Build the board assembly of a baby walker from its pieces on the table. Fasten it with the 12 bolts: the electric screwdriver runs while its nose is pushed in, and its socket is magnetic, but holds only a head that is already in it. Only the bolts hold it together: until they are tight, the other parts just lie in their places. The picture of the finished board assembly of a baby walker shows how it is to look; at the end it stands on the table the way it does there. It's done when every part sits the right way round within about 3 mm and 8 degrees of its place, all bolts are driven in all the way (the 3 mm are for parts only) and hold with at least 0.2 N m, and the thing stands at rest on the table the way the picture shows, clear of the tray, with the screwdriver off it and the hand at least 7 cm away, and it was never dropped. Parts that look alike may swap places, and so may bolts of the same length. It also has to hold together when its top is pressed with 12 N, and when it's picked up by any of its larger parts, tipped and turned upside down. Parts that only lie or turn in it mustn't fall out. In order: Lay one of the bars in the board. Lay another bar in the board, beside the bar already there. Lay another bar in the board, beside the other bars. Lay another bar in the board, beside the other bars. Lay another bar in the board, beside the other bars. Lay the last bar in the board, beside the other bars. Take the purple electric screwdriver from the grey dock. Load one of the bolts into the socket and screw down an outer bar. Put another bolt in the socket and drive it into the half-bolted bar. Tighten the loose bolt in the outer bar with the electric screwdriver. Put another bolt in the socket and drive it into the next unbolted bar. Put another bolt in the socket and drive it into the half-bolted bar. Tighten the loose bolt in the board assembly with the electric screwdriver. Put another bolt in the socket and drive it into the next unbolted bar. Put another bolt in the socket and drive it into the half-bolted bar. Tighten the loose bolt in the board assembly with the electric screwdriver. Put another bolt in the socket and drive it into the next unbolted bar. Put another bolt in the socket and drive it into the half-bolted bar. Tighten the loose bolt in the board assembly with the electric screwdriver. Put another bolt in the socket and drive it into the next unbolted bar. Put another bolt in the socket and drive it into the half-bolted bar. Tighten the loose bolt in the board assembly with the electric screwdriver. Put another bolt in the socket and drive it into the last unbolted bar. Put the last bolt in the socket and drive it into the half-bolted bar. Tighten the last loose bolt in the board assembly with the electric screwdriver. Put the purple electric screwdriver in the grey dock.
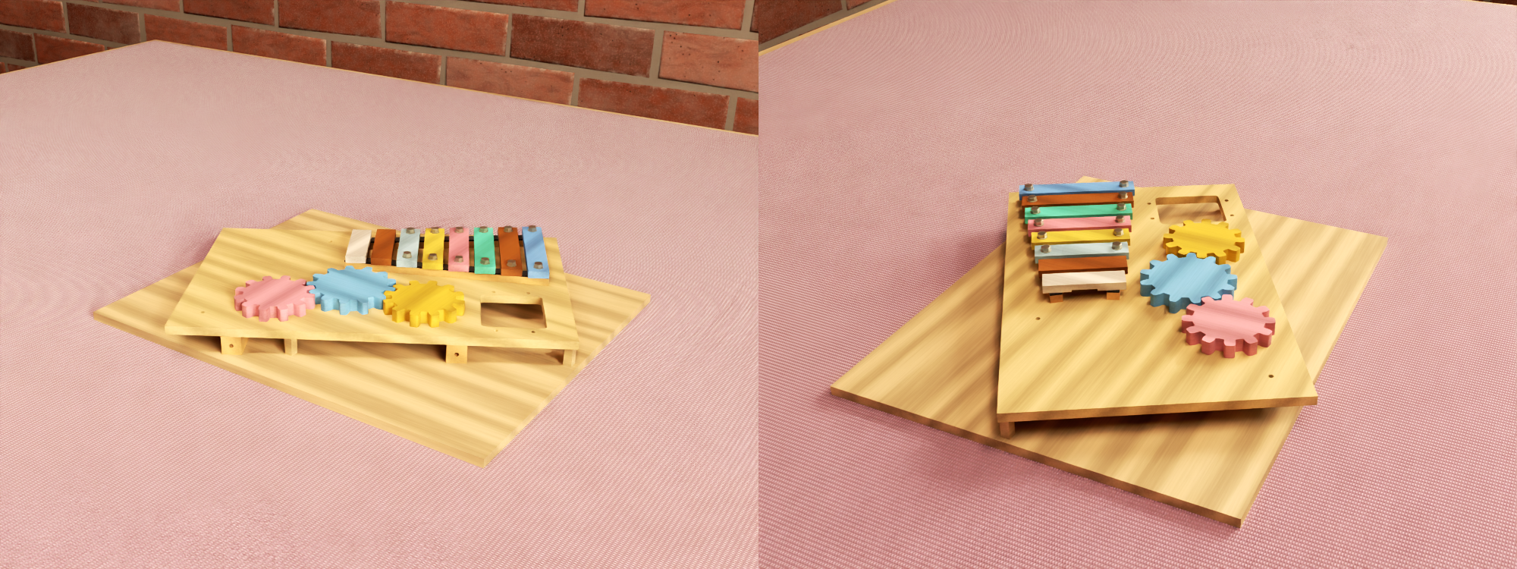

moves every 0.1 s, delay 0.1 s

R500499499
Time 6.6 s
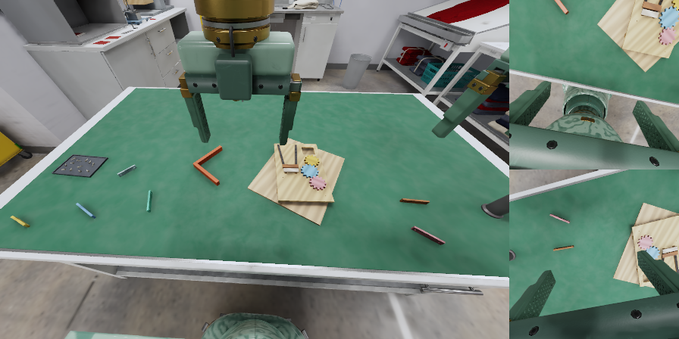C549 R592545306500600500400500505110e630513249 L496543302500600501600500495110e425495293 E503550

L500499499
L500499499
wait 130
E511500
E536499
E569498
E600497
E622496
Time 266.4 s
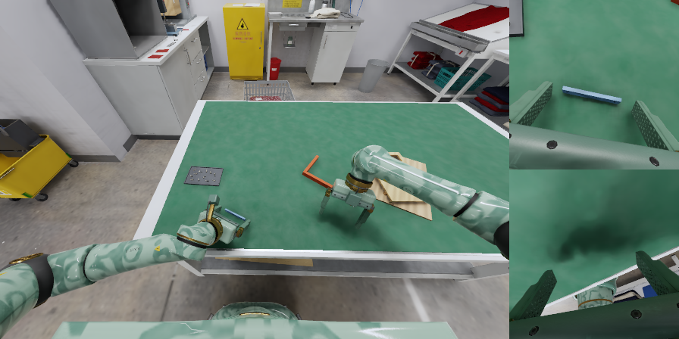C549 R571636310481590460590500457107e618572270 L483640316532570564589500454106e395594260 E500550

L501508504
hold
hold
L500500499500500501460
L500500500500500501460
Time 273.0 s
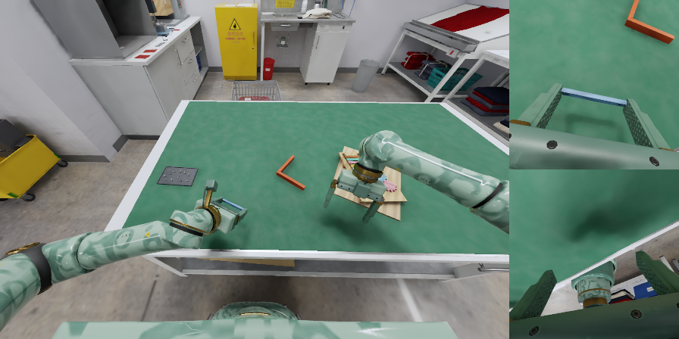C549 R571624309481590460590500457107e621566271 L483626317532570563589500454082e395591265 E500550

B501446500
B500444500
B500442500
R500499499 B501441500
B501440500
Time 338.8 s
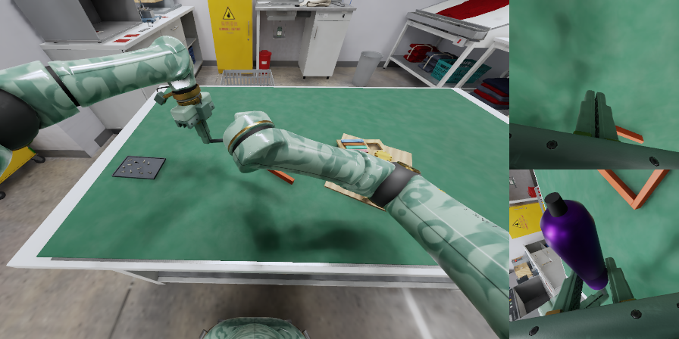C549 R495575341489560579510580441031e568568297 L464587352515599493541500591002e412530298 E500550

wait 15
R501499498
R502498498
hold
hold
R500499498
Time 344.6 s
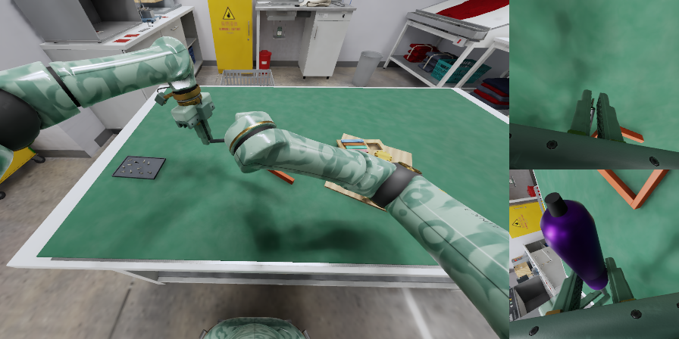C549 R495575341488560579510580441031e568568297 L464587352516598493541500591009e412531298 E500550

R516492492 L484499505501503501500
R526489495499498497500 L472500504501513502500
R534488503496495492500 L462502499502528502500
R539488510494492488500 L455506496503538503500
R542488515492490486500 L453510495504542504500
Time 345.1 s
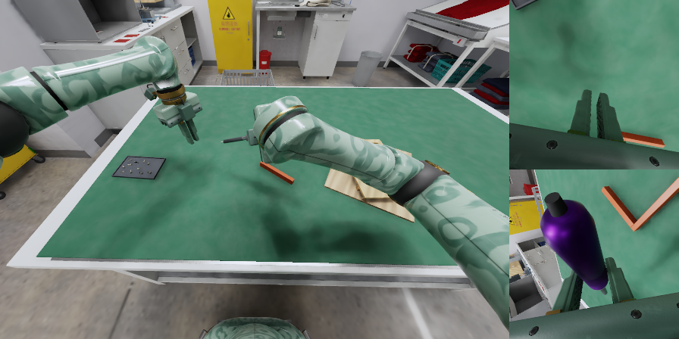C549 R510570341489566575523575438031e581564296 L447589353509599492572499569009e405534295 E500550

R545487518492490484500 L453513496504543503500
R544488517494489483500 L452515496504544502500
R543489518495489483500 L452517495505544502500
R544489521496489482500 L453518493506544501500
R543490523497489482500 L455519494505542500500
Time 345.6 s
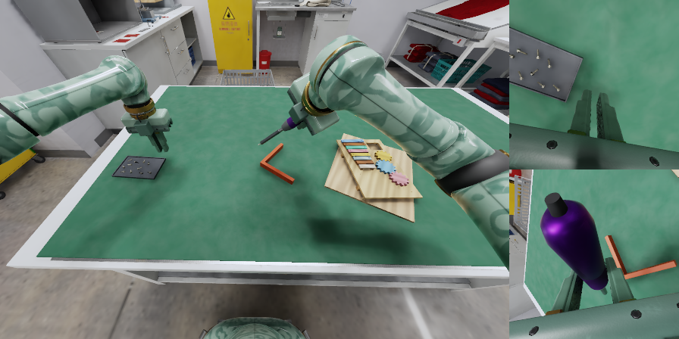C549 R534565352497577564557553438031e596554293 L421598350500600498600499493009e391543286 E500550

R544492523498489482500 L458519495504540499500
R545492522500489482500 L464517497504534499500
R546492520502489481500 L471514498503527500500
R546493520503489481500 L482509498502517500500
R546494521504489482500 L493504499
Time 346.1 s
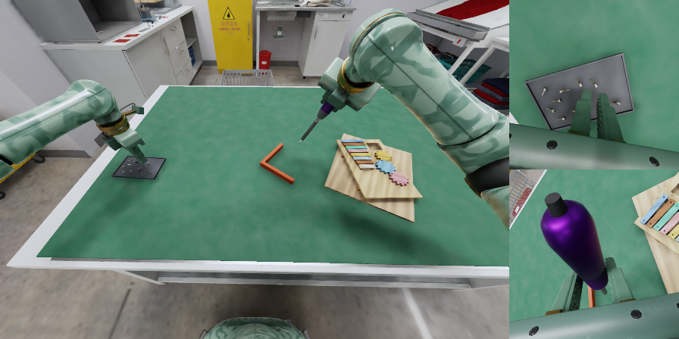C549 R556561363510577564582530451031e602552290 L404606349502600503581500442009e384550278 E500550

R546495522505488482500
R545496522506488482500
R541499521506489484500
R535503517506491486500
R523510510505494490500
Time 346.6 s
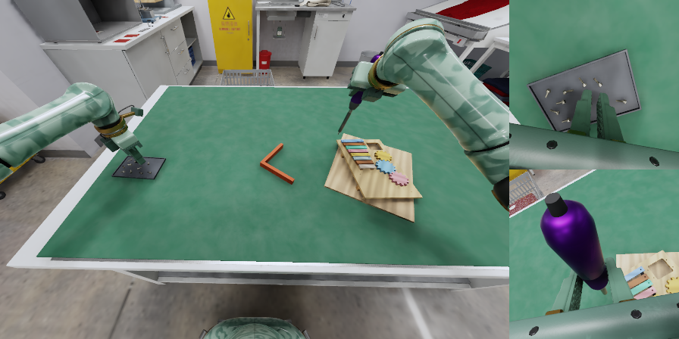C549 R582561376519565574596502473031e611554283 L403607349502600503580501439009e383550277 E500550

R509515503
R501513499
hold
hold
hold
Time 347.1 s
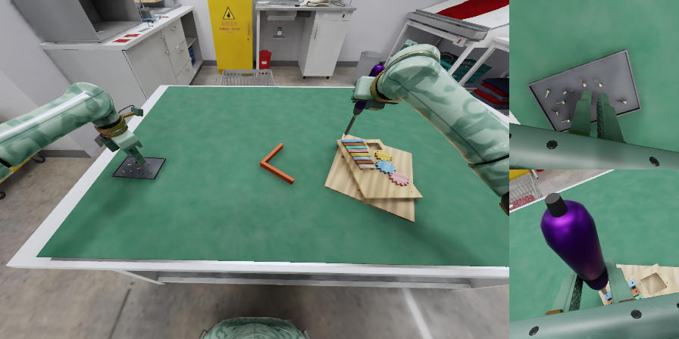C549 R585566377519563575597499475031e613557280 L403607349502600503580501440009e383550277 E500550

hold
hold
hold
hold
hold
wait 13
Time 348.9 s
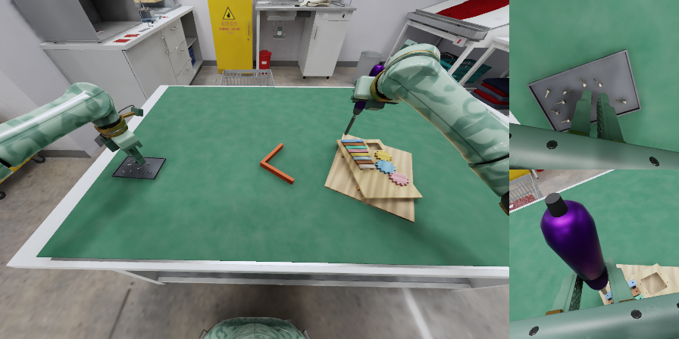C549 R584566377519563575597499476031e613557280 L403607349502600503580501440009e383550277 E500550

hold
hold
hold
hold
hold
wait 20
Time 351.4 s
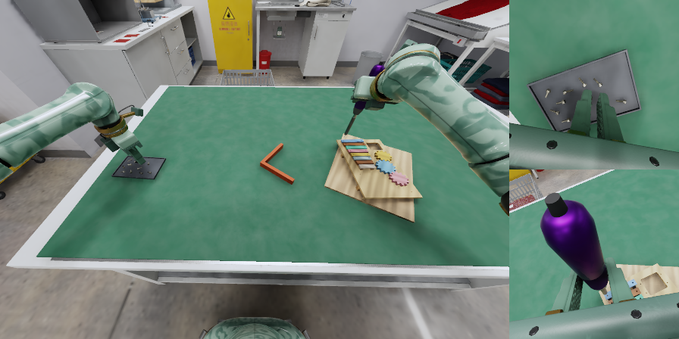C549 R584566377519563575597500475031e613557280 L403607349502600503580501440009e383550277 E500550

hold
hold
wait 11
R500499498 L499501498
R501501495 L496506496
R502502494 L495509495500499500500
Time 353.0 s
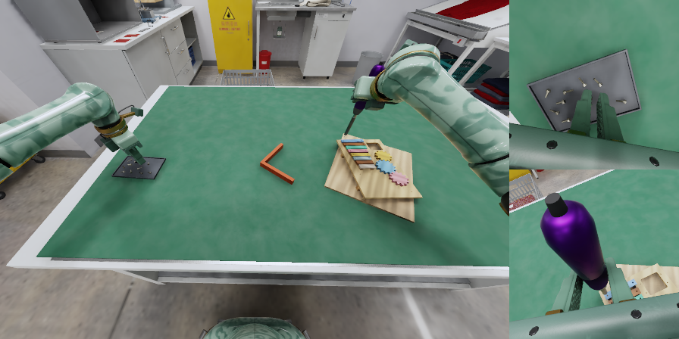C549 R584566377519563575597500476031e613557280 L403607349502600503580501440009e383550277 E500550

R501501496 L497509496
R500501498 L498509497
L499507499
L500505499
hold
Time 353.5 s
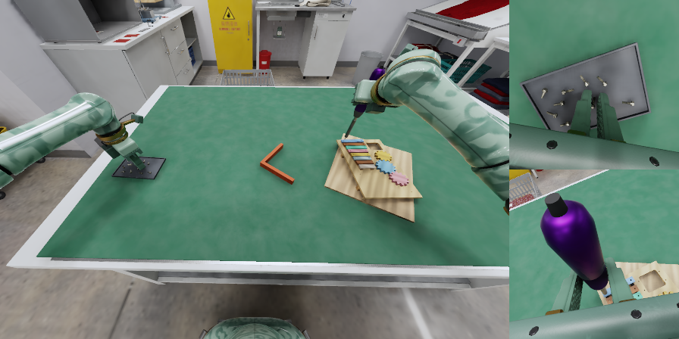C549 R585568376519563575597500475031e614557279 L401612347502600503580500440009e382552276 E500550

hold
L500500499500500500497
hold
L500500499500500500497
hold
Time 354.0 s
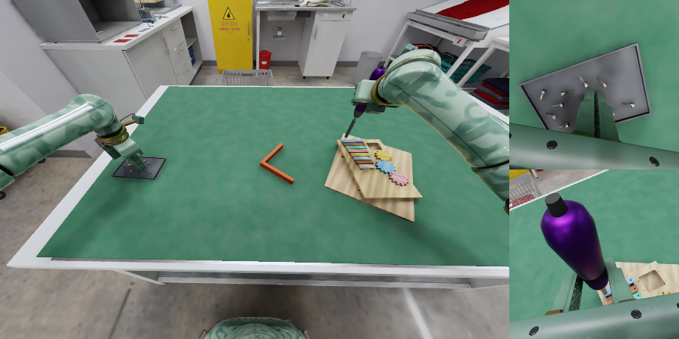C549 R585568376519563575597500475031e614557279 L401613347502600503580501440002e382553276 E500550

hold
hold
hold
hold
hold
hold
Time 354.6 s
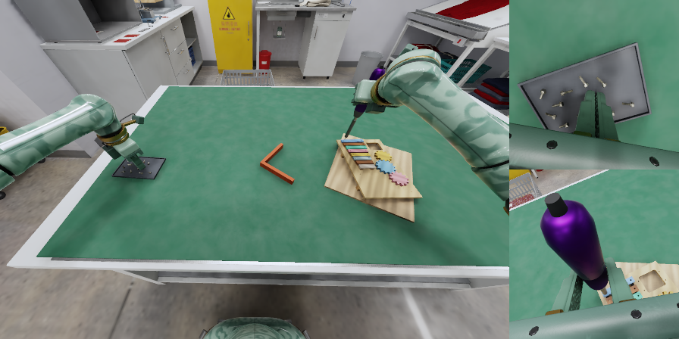C549 R585568376519563575597500475031e614557279 L401613347502600503580501440002e382553276 E500550

hold
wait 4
R500500499
R500502499
R500502500
hold
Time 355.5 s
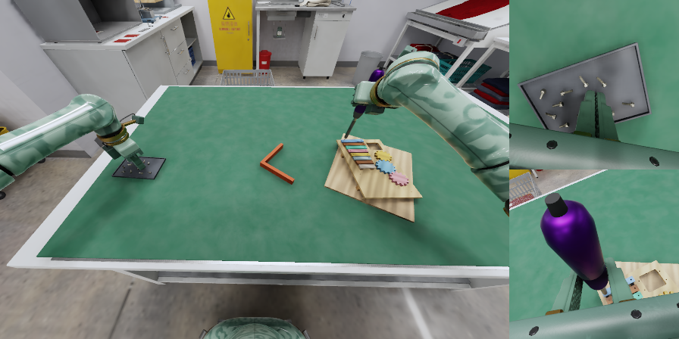C549 R585569376519563575597500476031e614558279 L401613347502600503580501440002e382553276 E500550

hold
R499498499
R499499499
R500499498
R501499498
R502499500
R501499501
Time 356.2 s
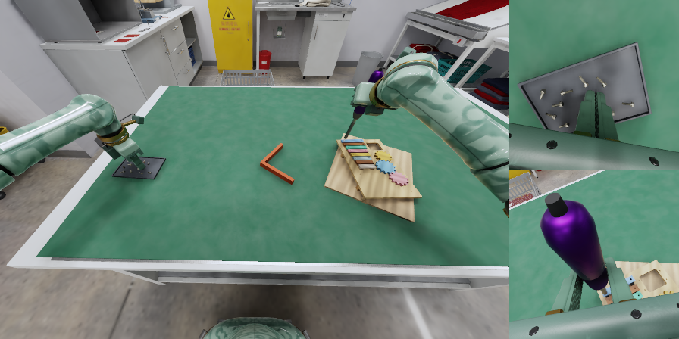C549 R585569376519563575597500476031e614558279 L401613347502600503580501440002e382553276 E500550

R500499502
R499498500
R499499498
hold
hold
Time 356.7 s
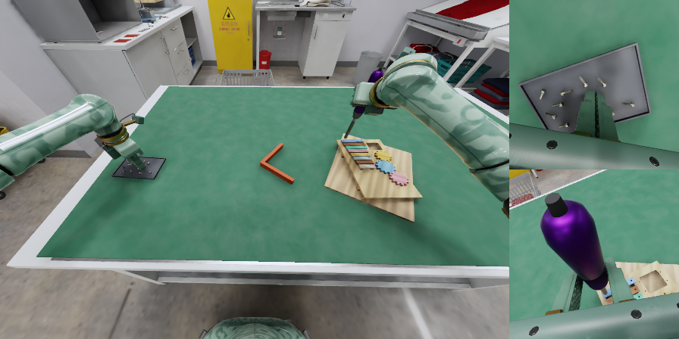C549 R585570376519563575597499475031e614558279 L401613347502600503580501440002e382553276 E500550

R499498499
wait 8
R500499499
R500501498
R500502498
R500503499
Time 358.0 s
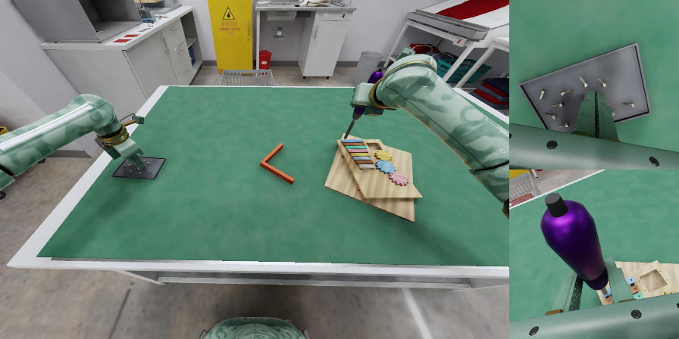C549 R585570376519562576597500475031e615558278 L401613347502600503580501440002e382553276 E500550

hold
R500503500
hold
hold
hold
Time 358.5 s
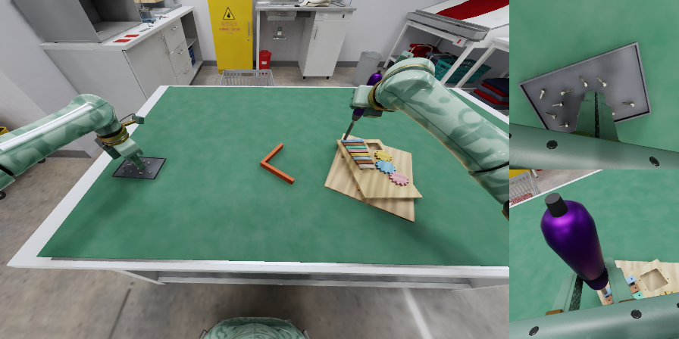C549 R585571376519563575597500475031e614559278 L401613347501600503580501440002e382553276 E500550

hold
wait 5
R499500499
R498501498
hold
hold
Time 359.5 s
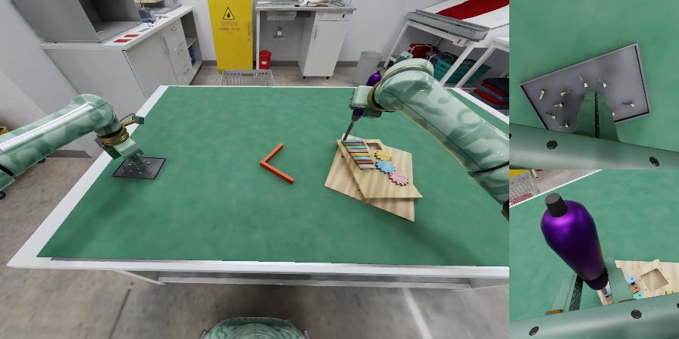C549 R585571376520562576597499475031e614559278 L401613347502600503580501440002e382553276 E500550

hold
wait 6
L500498500
R500499499 L499488499
R500498498 L500475499500499500500
R501498499 L506469499499494500500
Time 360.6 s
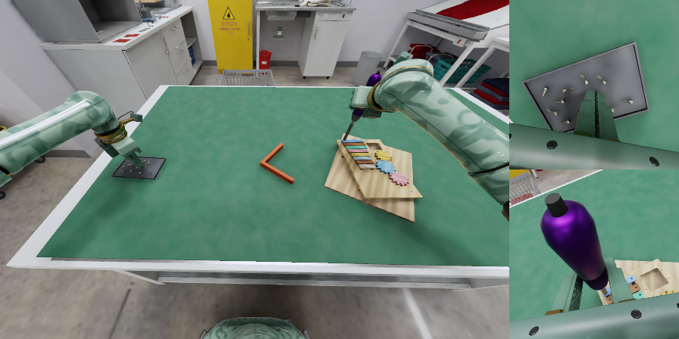C549 R585571376520562576597499475031e615559278 L401609347502600503580501440002e382552275 E500550

R501498501 L513471499499489500500
L518479501498486501500
R498499500 L520487502498483501500
R498500498 L521491502498482501500
R499500497 L521491501498483500500
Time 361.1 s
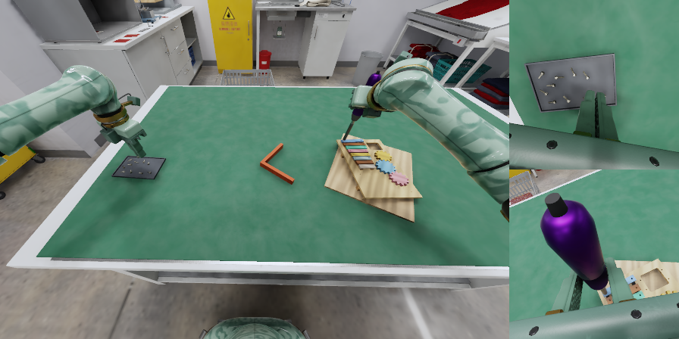C549 R585571376520563576597499475031e614559279 L409598348500600501593501462002e384546279 E500550

R501500498 L522491501498483500500
R502500499 L522492502498483500500
R501500500 L522493502498483500500
R500500501 L521495501498482500500
L521495501498482500500
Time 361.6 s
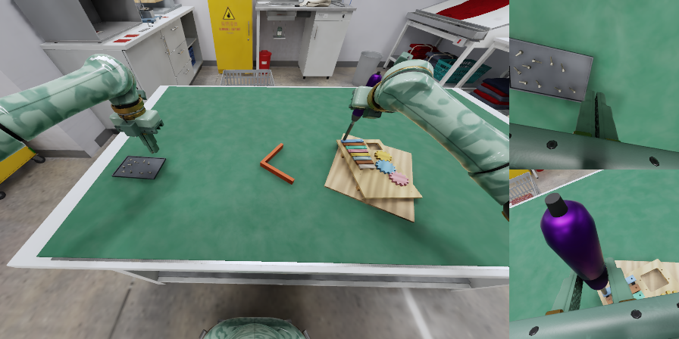C549 R585572376519562576597500475031e615559278 L422594349500600497600500495002e390542285 E500550

R500500499 L521495501498483500500
L521494500498483500500
R500501498 L521494499498483499500
L521494500499483499500
R500502499 L522495502499483499500
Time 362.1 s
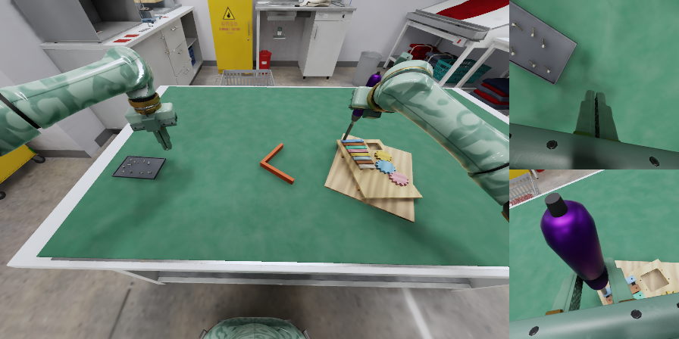C549 R585572376520562576597500475031e615559278 L433591349502600493596500528002e396538290 E500550

L522494502498482499500
L523493502498482499500
L522494502498483499500
R500502499 L522495502499483498500
R499502499 L521497502499483498500
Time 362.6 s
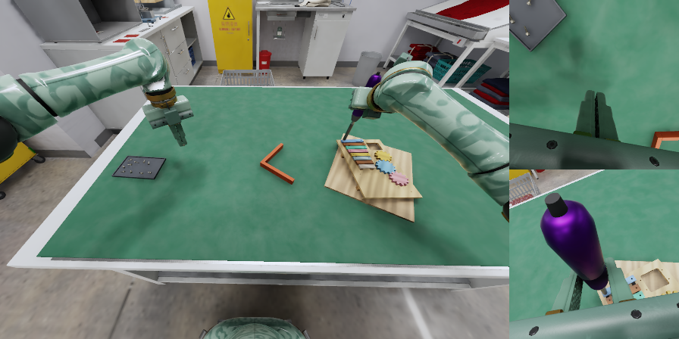C549 R585572376520562576597500475031e615559278 L446588351506599491581500559002e403534294 E500550

L521497502499483499500
R499502500 L521497501499483499500
L522497501499483498500
L522498502499483498500
L521499502499484498500
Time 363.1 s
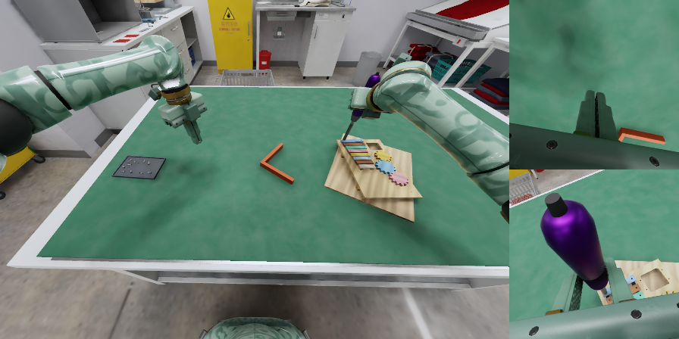C549 R585572376520562576597499475031e614559278 L459587352513599492555500584002e410532297 E500550

L516500501499487498500
R499502499 L511500500500490499500
L506500500
L502499500500499500500
R499503500
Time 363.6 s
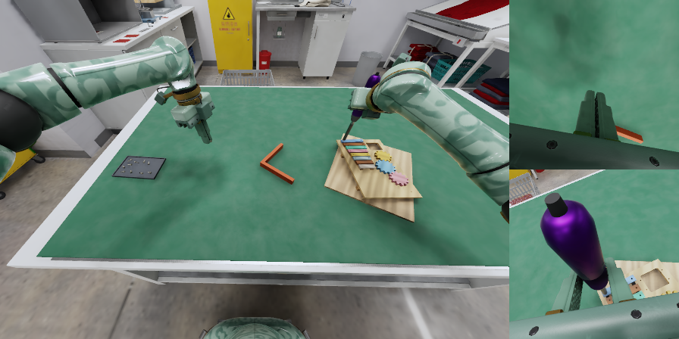C549 R585572376520562576597499475031e614559278 L464587352515599494541500591002e412531298 E500550

hold
hold
R500502500
hold
hold
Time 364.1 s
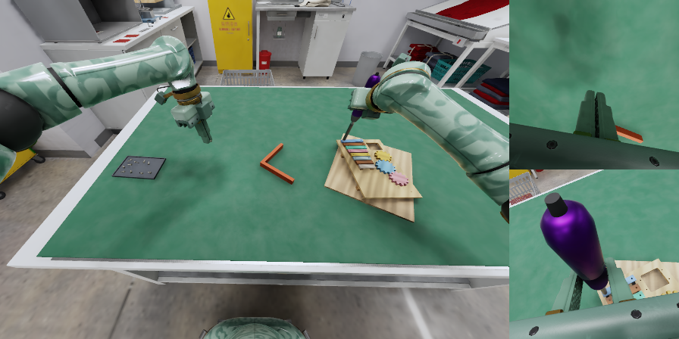C549 R585572376520562576597499475031e614559278 L464587352515599493541500591002e412531298 E500550

hold
hold
hold
hold
hold
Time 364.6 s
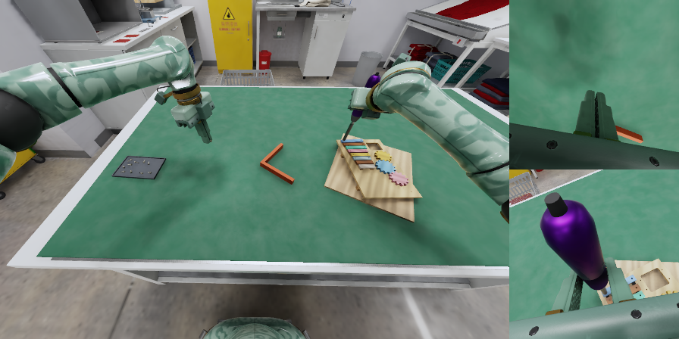C549 R585572376520562576597499475031e614559278 L464587352515599493541500591002e412531298 E500550

hold
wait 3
R500502499
hold
hold
R500503499
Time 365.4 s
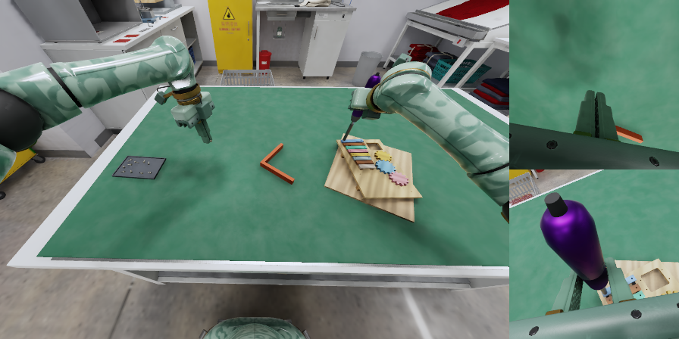C549 R585572376520562576597499475031e614559278 L464587352515599493541500591002e412531298 E500550

hold
hold
hold
hold
R500503499
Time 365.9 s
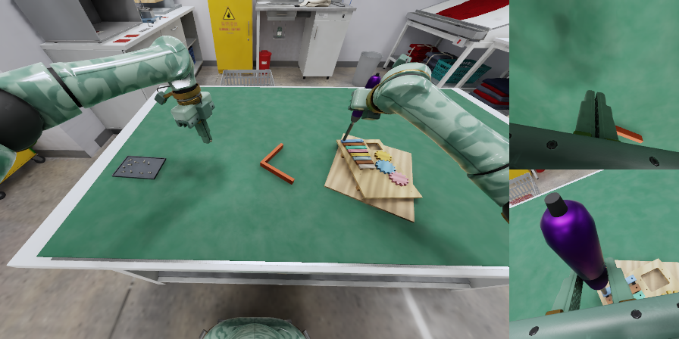C549 R585572376520562576597500475031e615559278 L464587352515599493541500591002e412531298 E500550

hold
R499503499
R499503499
hold
hold
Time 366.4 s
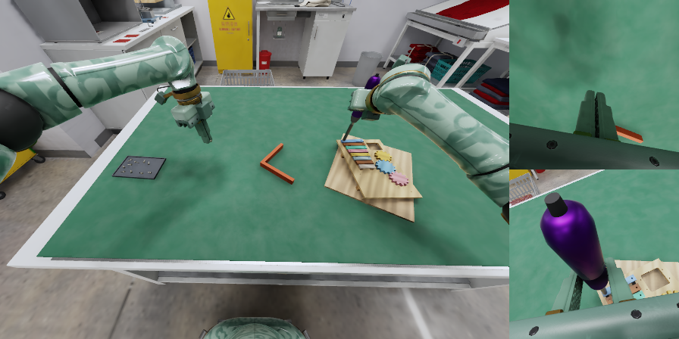C549 R585573376520561576597499475031e615560278 L464587352515599493541500591002e412531298 E500550

hold
hold
hold
hold
hold
